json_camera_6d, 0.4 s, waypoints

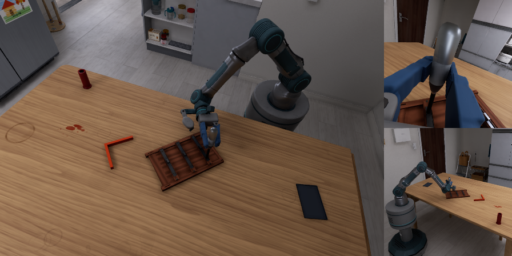R 65 66 880, 9 82 -57, -99 3 -12, 29. Base. Camera 887, 9 -61 -79
{"arm": {"position": [0.065, 0.066, 0.880], "rotation": [0.084, -0.578, -0.812, -0.992, 0.026, -0.121], "gripper": 0.029}, "base": [0.000, 0.000, 0.000]}

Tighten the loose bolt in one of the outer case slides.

{"arm": {"position": [0.065, 0.068, 0.883], "rotation": [0.086, -0.578, -0.812, -0.992, 0.024, -0.123], "gripper": 0.000}, "base": [0.000, 0.000, 0.000]}
